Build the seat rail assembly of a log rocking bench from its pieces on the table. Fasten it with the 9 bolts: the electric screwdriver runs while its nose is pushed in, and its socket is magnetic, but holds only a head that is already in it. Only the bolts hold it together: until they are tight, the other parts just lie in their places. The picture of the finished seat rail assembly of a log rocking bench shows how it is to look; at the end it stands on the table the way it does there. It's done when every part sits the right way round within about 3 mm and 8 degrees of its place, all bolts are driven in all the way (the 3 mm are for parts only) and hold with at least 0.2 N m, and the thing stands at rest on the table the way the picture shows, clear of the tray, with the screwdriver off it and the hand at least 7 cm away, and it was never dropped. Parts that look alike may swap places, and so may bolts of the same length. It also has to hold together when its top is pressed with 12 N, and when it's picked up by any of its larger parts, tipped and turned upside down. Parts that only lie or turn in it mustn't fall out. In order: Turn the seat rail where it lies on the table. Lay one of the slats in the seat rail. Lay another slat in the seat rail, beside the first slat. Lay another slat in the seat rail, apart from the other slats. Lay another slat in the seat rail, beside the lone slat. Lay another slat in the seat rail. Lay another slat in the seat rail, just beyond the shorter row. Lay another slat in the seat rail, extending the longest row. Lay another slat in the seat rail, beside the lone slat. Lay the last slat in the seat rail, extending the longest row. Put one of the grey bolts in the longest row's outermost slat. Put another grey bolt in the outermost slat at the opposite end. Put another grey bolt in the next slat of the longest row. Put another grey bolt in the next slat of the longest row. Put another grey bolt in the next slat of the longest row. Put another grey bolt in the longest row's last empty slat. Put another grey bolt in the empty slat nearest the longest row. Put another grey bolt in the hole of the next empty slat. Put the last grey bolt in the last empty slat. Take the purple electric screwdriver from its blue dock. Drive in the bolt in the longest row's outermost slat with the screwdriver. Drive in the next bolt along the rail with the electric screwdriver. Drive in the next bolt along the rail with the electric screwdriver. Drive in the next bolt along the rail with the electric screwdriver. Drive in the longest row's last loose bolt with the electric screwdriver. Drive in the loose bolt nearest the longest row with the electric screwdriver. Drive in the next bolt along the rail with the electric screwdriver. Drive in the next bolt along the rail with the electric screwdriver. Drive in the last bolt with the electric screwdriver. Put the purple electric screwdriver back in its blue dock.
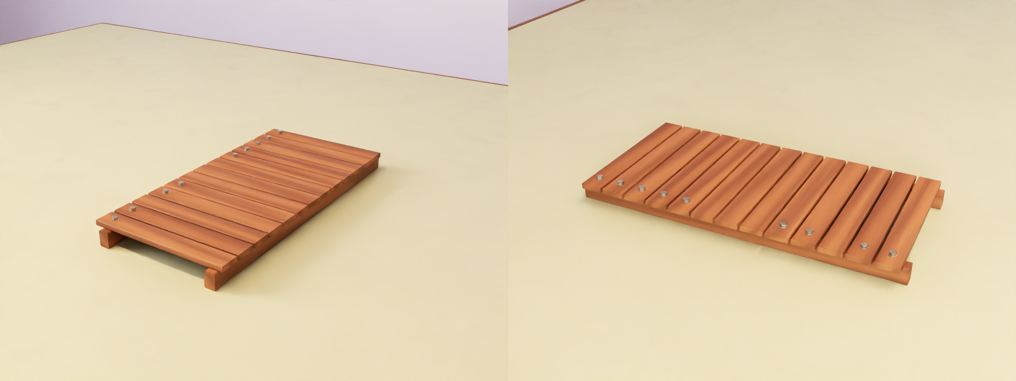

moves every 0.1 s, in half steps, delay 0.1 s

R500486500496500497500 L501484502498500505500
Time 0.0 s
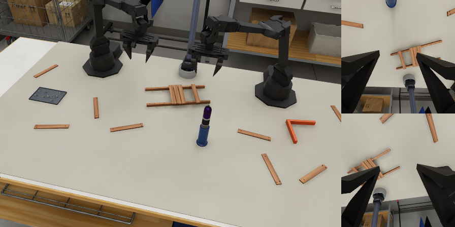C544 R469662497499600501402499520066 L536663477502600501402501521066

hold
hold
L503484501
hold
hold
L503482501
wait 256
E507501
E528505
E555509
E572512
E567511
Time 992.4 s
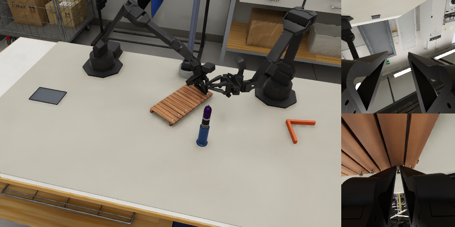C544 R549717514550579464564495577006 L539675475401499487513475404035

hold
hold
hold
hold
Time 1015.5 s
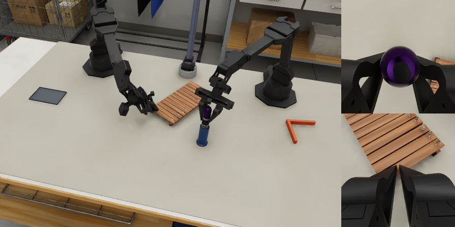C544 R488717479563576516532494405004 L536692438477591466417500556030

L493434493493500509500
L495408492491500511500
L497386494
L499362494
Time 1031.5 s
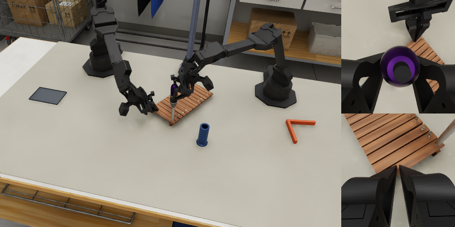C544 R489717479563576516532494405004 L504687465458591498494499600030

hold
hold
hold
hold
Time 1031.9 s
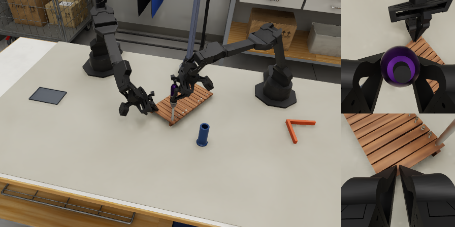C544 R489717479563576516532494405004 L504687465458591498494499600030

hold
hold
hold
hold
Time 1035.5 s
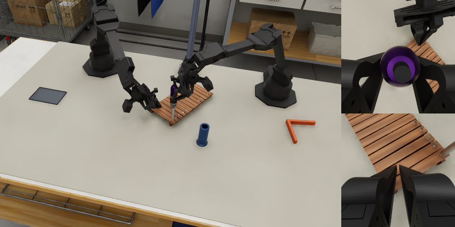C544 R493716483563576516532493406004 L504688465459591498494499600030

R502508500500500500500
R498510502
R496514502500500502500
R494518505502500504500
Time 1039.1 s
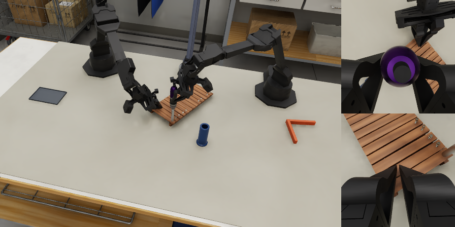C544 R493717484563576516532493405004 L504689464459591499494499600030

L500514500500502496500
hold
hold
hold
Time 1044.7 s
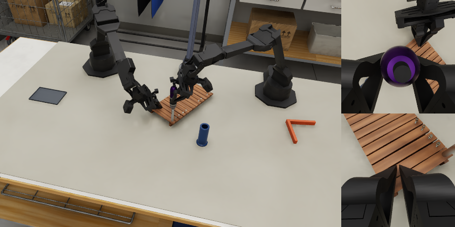C544 R493717484563576516532493405004 L504689464460591499494499600030

L492454497
L492446497497500508500
L494426497495500511500
L498404498493500513500
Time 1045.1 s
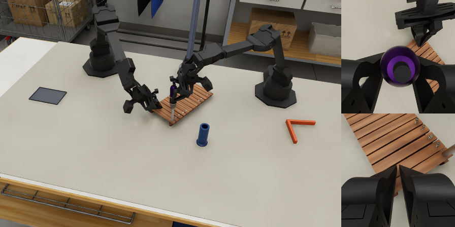C544 R493717484563576516532493405004 L504688464460592499494499600030

L507404505493500513500
L516410514
L520418522491500515500
L523436528493502515500
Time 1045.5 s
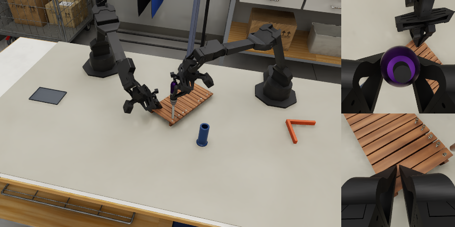C544 R493717484563576516532493405004 L504683465459591498494499600030

L517452526
L510458519
L505458512
hold
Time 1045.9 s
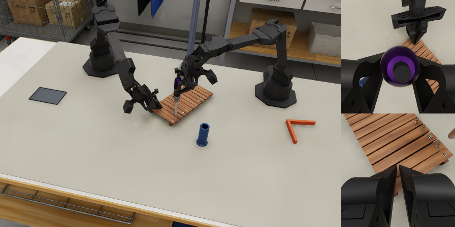C544 R493717484563576516532493405004 L508682468458591498494500600030

hold
L498448504
hold
hold
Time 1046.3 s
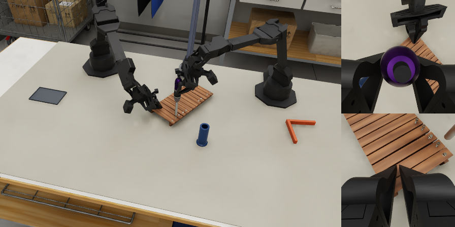C544 R493717484563576516532493405004 L508682468458591498494500600030

hold
hold
hold
hold
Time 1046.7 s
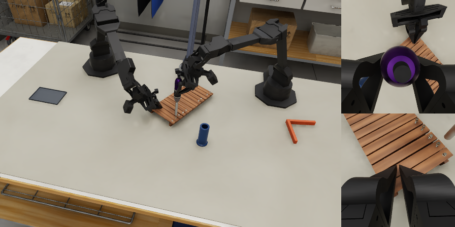C544 R493717484563576516532493405004 L508682468458591498494500600030

hold
hold
hold
hold
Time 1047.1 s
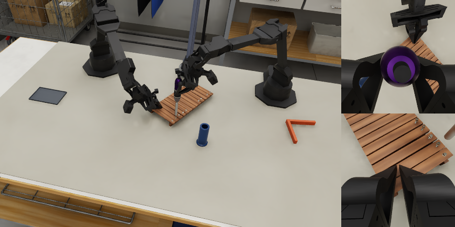C544 R493717484563576516532493405004 L508682468458591498494500600030

hold
hold
hold
hold
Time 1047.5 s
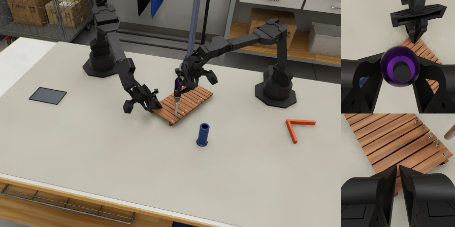C544 R493717484563576516532493405004 L508682468458591498494500600030

hold
hold
hold
hold
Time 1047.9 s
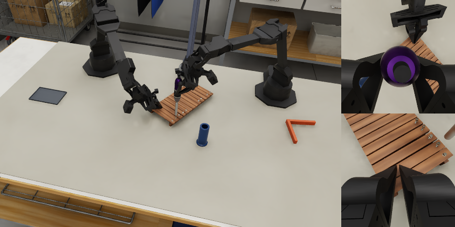C544 R493717484563576516532493405004 L508682468458591498494500600030

hold
hold
hold
hold
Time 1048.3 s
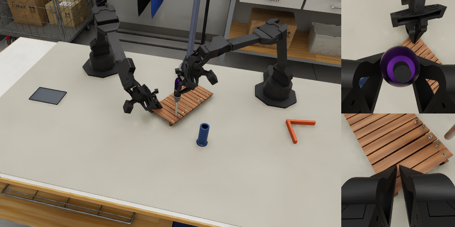C544 R493717484563576516532493405004 L508682468458591498494500600030

hold
hold
hold
hold
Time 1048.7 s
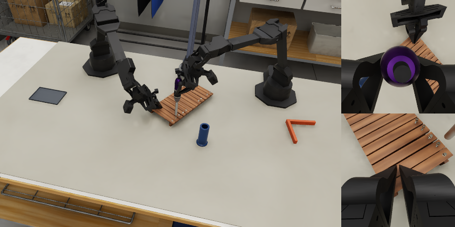C544 R493717484563576516532493405004 L508682468458591498494500600030

hold
hold
hold
hold
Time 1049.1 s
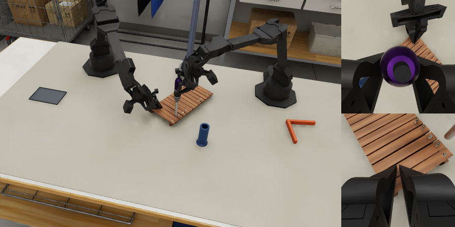C544 R493717484563576516532493405004 L508682468458591498494500600030

hold
hold
hold
hold
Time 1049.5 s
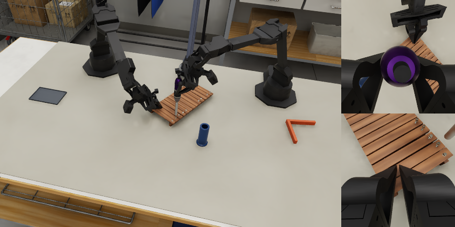C544 R493717484563576516532493405004 L508682468458591498494500600030

hold
hold
hold
hold
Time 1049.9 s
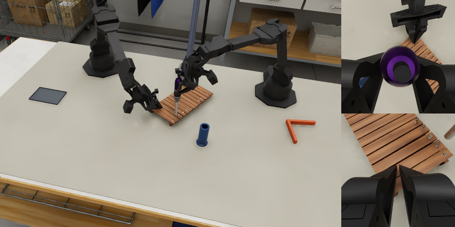C544 R493717484563576516532493405004 L508682468458591498494500600030

hold
hold
hold
hold
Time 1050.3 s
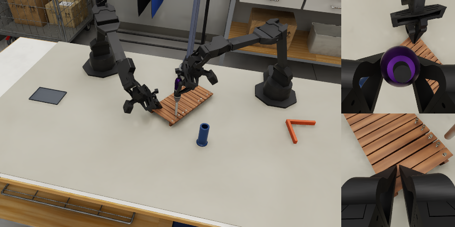C544 R493717484563576516532493405004 L508682468458591498494500600030

hold
hold
hold
hold
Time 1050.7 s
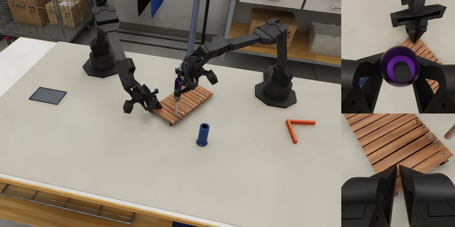C544 R493717484563576516532493405004 L508682468458591498494500600030

hold
hold
hold
hold
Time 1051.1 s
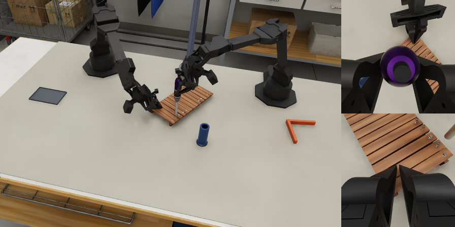C544 R493717484563576516532493405004 L508682468458591498494500600030

hold
hold
L498456504
L496468504497500508500
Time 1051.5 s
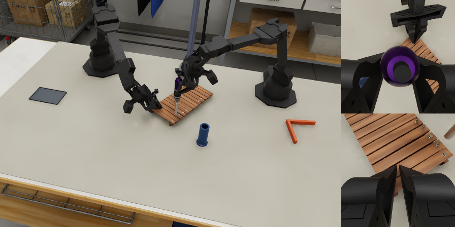C544 R493717484563576516532493405004 L508682468458590498494500600030

L496474504
L497470506
L497472506
L497484506
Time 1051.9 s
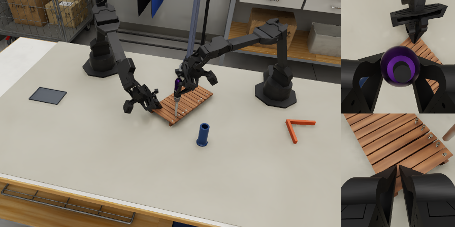C544 R493717484563576516532493405004 L508683469458590498494500600030

L496494504499500506500
L498498504498502504500
L498494504500502502500
L496490504
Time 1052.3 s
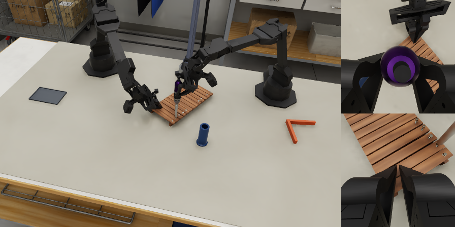C544 R493717484563576516532493405004 L508686469458591498495500600030

L497488506
L495488507
L494488505
L496486500
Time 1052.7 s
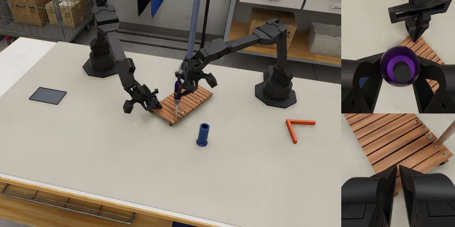C544 R493717484563576516532493405004 L508686469458591498495500600030

L495486494498498504500
L497486490
L497486488496498502500
L499486486
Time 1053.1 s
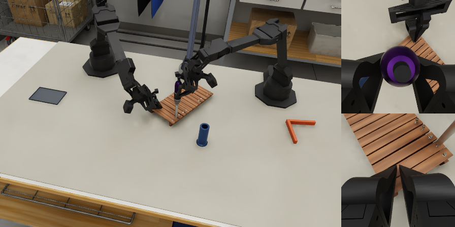C544 R493717484563576516532493405004 L508687469458591498495500600030

L499486490
L500488496498502502500
L498486502500502502500
L496486504
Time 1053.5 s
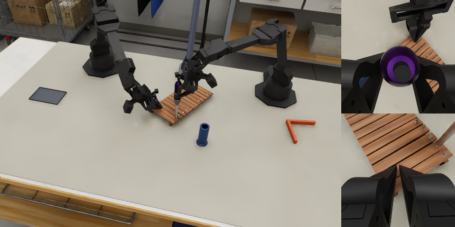C544 R493717484563576516532493405004 L508687469458591498494500600030

L495486507502500502500
L495486509
L495486507
L494486503500498504500
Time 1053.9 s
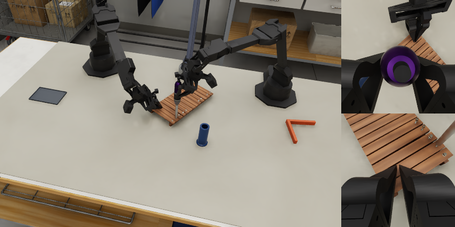C544 R493717484563576516532493405004 L508687469459591498495500600030

L496486496498498504500
hold
L497486494
hold
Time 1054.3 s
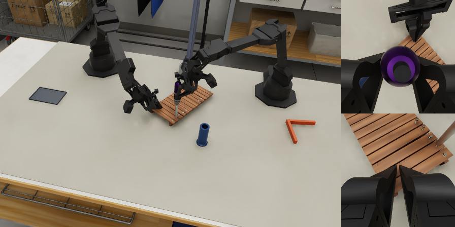C544 R493717484563576516532493405004 L508687469459591498495500600030

hold
hold
hold
hold
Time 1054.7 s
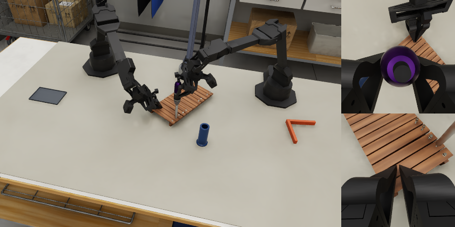C544 R493717484563576516532493405004 L508687469459591498495500600030

hold
hold
hold
hold
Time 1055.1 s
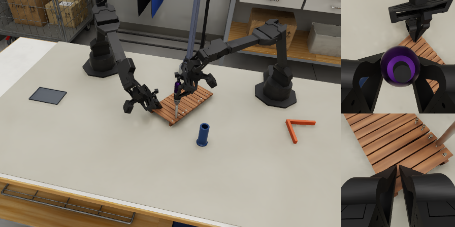C544 R493717484563576516532493405004 L508687469459591498495500600030

hold
hold
hold
hold
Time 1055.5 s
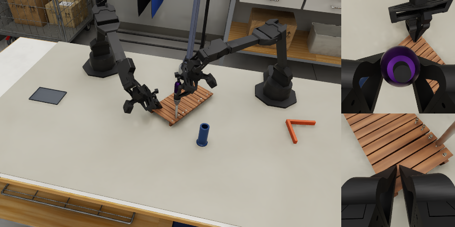C544 R493717484563576516532493405004 L508687469459591498495500600030

hold
hold
hold
hold
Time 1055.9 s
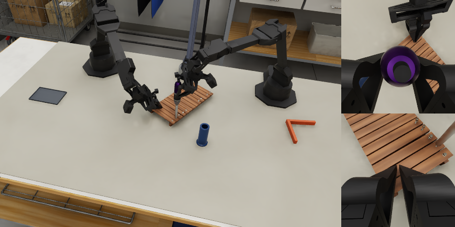C544 R493717484563576516532493405004 L508687469459591498495500600030

hold
hold
hold
hold
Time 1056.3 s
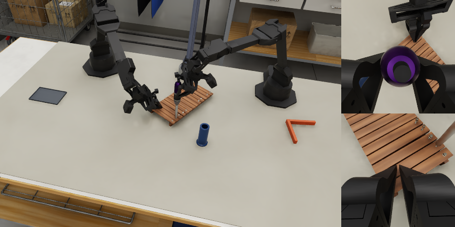C544 R493717484563576516532493405004 L508687469459591498495500600030

hold
hold
hold
hold
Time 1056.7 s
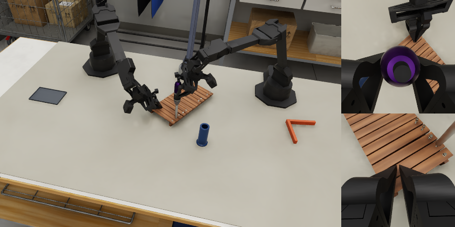C544 R493717484563576516532493405004 L508687469459591498495500600030

hold
hold
hold
hold
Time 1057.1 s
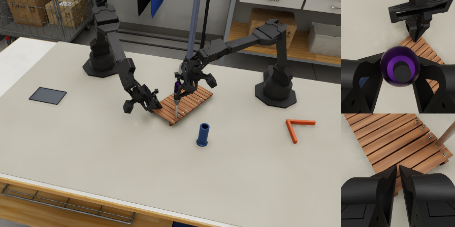C544 R493717484563576516532493405004 L508687469459591498495500600030

hold
hold
hold
hold
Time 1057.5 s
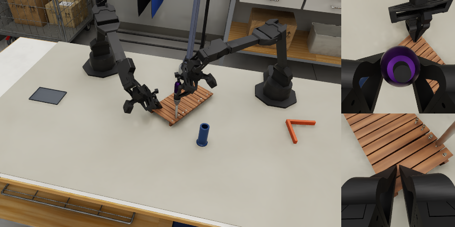C544 R493717484563576516532493405004 L508687469459591498495500600030

hold
hold
hold
hold
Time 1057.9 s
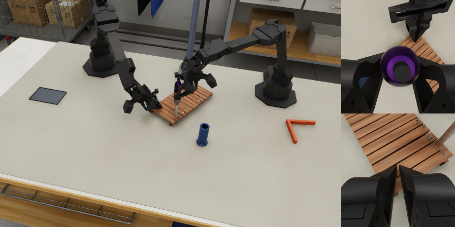C544 R493717484563576516532493405004 L508687469459591498495500600030

hold
hold
hold
hold
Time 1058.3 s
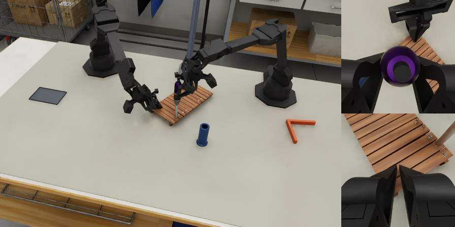C544 R493717484563576516532493405004 L508687469459591498495500600030

hold
hold
hold
hold
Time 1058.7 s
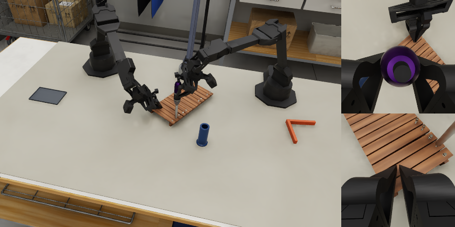C544 R493717484563576516532493405004 L508687469459591498495500600030

hold
hold
hold
hold
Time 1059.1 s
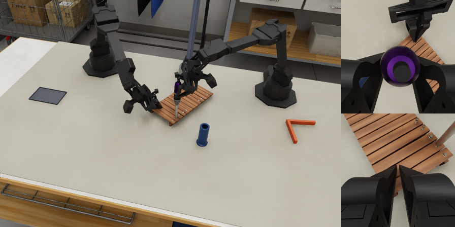C544 R493717484563576516532493405004 L508687469459591498495500600030

hold
hold
R494502503498498502500 L497490494498500502500
R502472496494498497500 L498498496
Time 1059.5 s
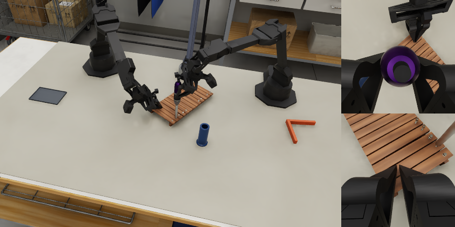C544 R493717484563576516532493405004 L508687469459591498495500600030

R508456499492500497500 L498504496500500500500
R515452507494500497500 L496508498
R521450512 L498510500502500498500
R528456517493500495500
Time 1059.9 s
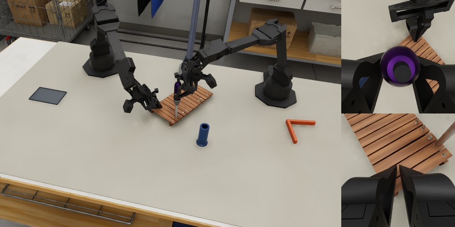C544 R493716484563576516532493405004 L508688469459591498495500600030

R526472517496500496500 L500506500
R520492514498500498500 L502506500500500498500
R513500509
R508502503 L500508502
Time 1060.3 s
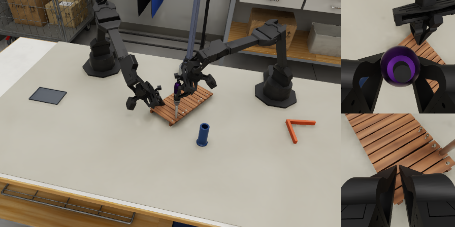C544 R496715487563576516532493406004 L508688469459591498495499600030

R506504499 L500508502502500498500
R504508500500500500500
R500512502
R498514504502500502500 L498508500
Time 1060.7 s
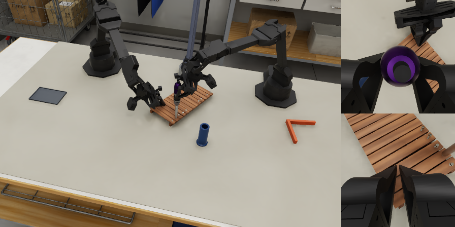C544 R496717488563576516532493406004 L508688469459591498495499600030

R496518504502500504500 L498508500500500498500
R497520506 L500508498
R497522506
L498506498
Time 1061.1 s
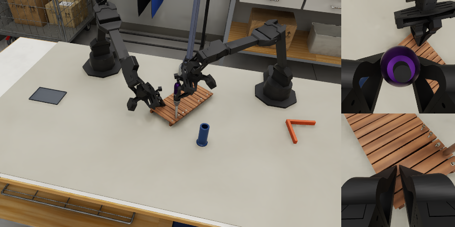C544 R497717488563576516532493406004 L508688469459591498495499600030

L498506500
hold
L500506502500502498500
hold
